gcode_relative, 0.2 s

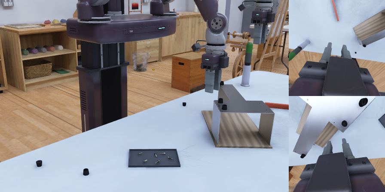R 442 21 914, 1 0 -100, 6 -100 1, 34. L 429 375 1041, 1 0 -100, 1 -100 0, 34. Base. Camera 1001 -878 1231, -67 67 -32, 71 71 1

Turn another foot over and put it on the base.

T1 G91 G1 X-37.0 Y21.3 Z-13.7 A0.3 B0.1 C2.2 S34.4
